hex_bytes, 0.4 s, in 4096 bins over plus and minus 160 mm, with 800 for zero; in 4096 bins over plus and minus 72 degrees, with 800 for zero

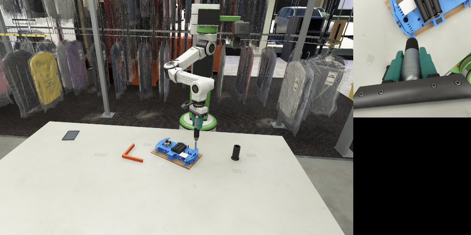R 127 599 1057, 0 100 0, -60 1 80, 32. Base. Camera 810, 1 46 89, 100 -2 0

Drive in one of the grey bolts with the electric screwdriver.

7FC7EE802800800800FFF800800800
